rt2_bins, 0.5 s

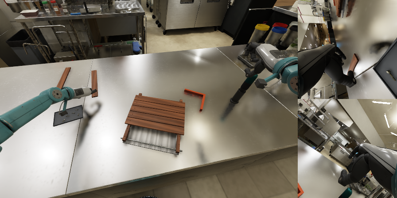R 588 -380 316, 64 0 -77, 77 -1 64, 30, tips 16 16 107, 16 78 108, 6 43 74. L 678 373 52, 63 31 -71, -45 89 -1, 30, tips 16 -16 107, 16 -78 108, 6 -44 74. Base. Head 0 48. Camera 150 0 590, 67 0 -74, 0 -100 0

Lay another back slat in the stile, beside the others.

0 128 128 128 128 128 128 176 128 128 128 128 128 128 128 128 128 128 128 128 128 128 128 175 128 128 128 128 128 128 128 128 128 122 201 96 128 128
